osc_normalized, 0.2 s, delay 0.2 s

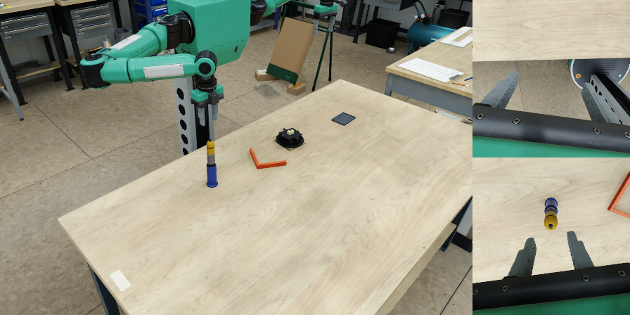R 481 -378 296, 0 0 -100, 0 100 0, 46. L 337 472 408, 0 0 -100, -19 -98 0, 92. Base. Camera 1391 -1085 960, -59 55 -59, 68 74 0

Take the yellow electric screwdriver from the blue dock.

[0.000, 0.008, 0.003, 0.000, 0.000, 0.000, 0.17, 0.000, 0.008, -0.004, 0.000, 0.000, 0.000, -0.68, 0.000, -0.002, 0.000]
